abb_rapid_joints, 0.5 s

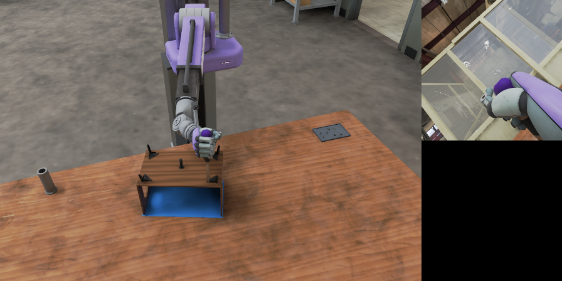R joints 19 76 123 131 -42 -50, 811 -113 357, 65 75 11, 71 -65 27, 0, tips 36 65 102, 19 32 73, 5 29 74, -8 26 69, -20 27 70. Torso joints 695. Base. Camera 1567 -364 1031, -74 20 -64, 29 96 -3
MoveAbsJ [19.2,76.2,123.4,131.4,-41.8,-49.8], vmax, fine, tool0;
g_MoveTo 0.0;
Set_thumb [35.9,65.4,101.5];
Set_index [18.8,31.6,73.4];
Set_middle [5.2,28.8,73.9];
Set_ring [-8.2,25.7,69.5];
Set_little [-20.4,27.1,69.5];
Set_torso [695.1];
Set_base [0.0,0.0,0.0];

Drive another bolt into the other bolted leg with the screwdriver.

MoveAbsJ [19.0,75.4,124.9,132.7,-42.3,-50.9], vmax, fine, tool0;
Set_thumb [33.7,70.3,98.7];
Set_index [20.0,31.4,61.5];
Set_middle [6.0,29.7,72.0];
Set_ring [-8.6,28.6,53.5];
Set_little [-17.3,27.1,52.5];
